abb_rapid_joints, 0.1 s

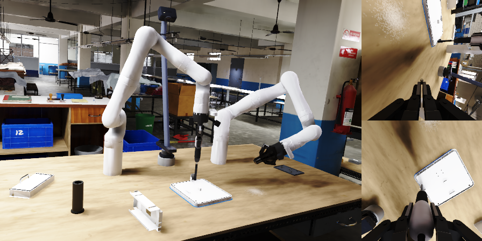R joints 40 22 -18 99 7 59 0, 308 11 210, -1 1 -100, 87 -50 -1, 34. L joints -45 55 -24 94 -12 81 57, 366 356 112, -43 -72 -55, -25 -49 84, 3. Camera 1456 -725 551, -86 47 -18, 47 88 8
T_ROB_R: MoveAbsJ [40.1,22.0,-18.0,99.5,7.0,59.1,-0.2], vmax, fine, tool0;
T_ROB_R: g_MoveTo 34.2;
T_ROB_L: MoveAbsJ [-44.6,55.3,-24.4,94.5,-11.6,80.8,56.8], vmax, fine, tool0;
T_ROB_L: g_MoveTo 2.6;

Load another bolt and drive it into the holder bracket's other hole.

T_ROB_R: MoveAbsJ [40.0,22.1,-18.0,100.0,7.0,58.4,-0.2], vmax, fine, tool0;
T_ROB_R: g_MoveTo 0.0;
T_ROB_L: MoveAbsJ [-46.0,58.6,-29.1,94.8,-11.4,80.3,65.9], vmax, fine, tool0;
T_ROB_L: g_MoveTo 3.5;
